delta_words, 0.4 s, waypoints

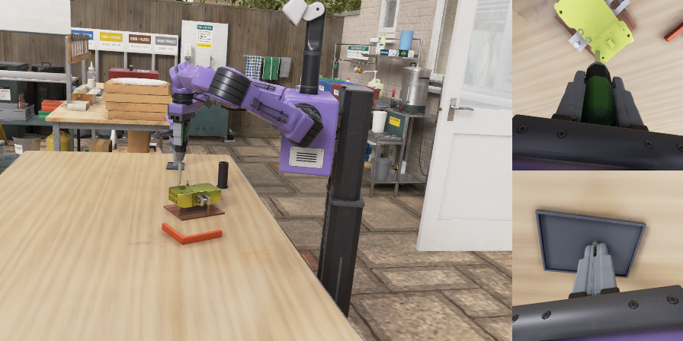R -318 544 2111, 4 100 2, -41 0 91, 2. L -222 321 1542, -1 100 1, -32 0 -95, 32. Base. Camera 1320, 2 25 97, 100 -7 0

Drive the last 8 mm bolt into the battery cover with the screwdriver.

R left 1 down 1 tipaway 0 open 2 L left 3 down 5 away 2 tipaway 0 close 6 B500500500
